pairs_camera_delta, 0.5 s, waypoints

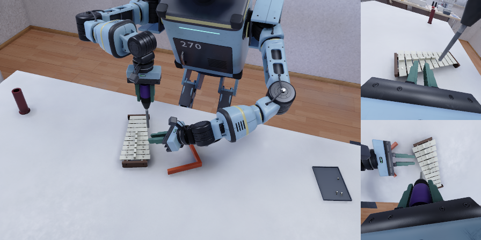R -123 -80 1194, -1 78 63, -100 -5 4, 37. L -101 68 1242, -86 11 50, 33 -64 70, 15. Base. Camera 965, 0 -75 -67

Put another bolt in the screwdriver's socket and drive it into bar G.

R: position x=-24 y=+27 z=+15 rotation rx=-0.1 ry=-0.1 rz=+0.1 grip=-36 | L: position x=-64 y=+25 z=-1 rotation rx=-3.0 ry=+4.9 rz=-5.7 grip=-15
